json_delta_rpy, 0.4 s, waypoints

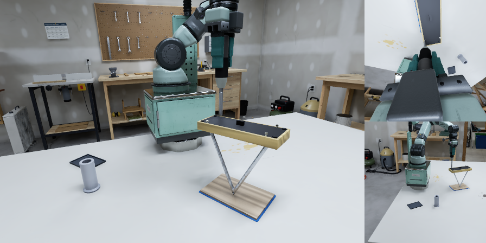R 320 24 352, 0 -1 -100, 49 -87 1, 33. Camera 816 -258 370, -91 30 -30, 33 94 -4

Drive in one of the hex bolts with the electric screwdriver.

{"arm": {"position": {"x": -0.7, "y": 0.4, "z": -7.3}, "rotation": {"roll": 0.1, "pitch": 0.6, "yaw": -0.3}, "grip": 0.00}}
